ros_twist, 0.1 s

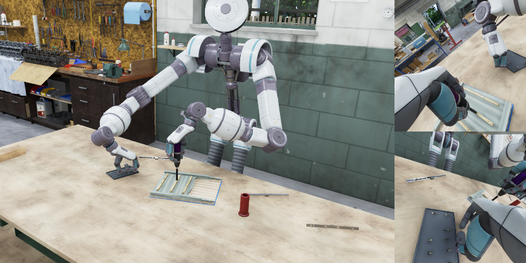R 726 -177 779, 0 0 -100, -71 71 0, 0, tips 24 44 133, 27 73 136, 9 54 93. L 644 80 913, -3 1 -100, -98 21 3, 23, tips 21 -30 152, 34 -73 154, 9 -75 154. Base. Camera 1916 1053 1608, -78 -53 -33, -56 82 3

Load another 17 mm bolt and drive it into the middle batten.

right_twist: {linear: {x: 0.000, y: 0.000, z: 0.000}, angular: {x: 0.00, y: 0.00, z: 0.00}}
right_gripper: {position: 0.000}
right_thumb: {thumb_x: 0.000, thumb_y: 0.000, thumb_z: 0.000}
right_index: {index_x: 0.000, index_y: 0.000, index_z: 0.000}
right_middle: {middle_x: 0.000, middle_y: 0.000, middle_z: 0.000}
left_twist: {linear: {x: 0.000, y: 0.000, z: 0.000}, angular: {x: 0.00, y: 0.00, z: 0.00}}
left_gripper: {position: 0.008}
left_thumb: {thumb_x: 0.000, thumb_y: 0.000, thumb_z: 0.000}
left_index: {index_x: 0.000, index_y: 0.000, index_z: 0.000}
left_middle: {middle_x: 0.000, middle_y: 0.000, middle_z: 0.000}
cmd_vel: {linear: {x: 0.000, y: 0.000}, angular: {z: 0.00}}
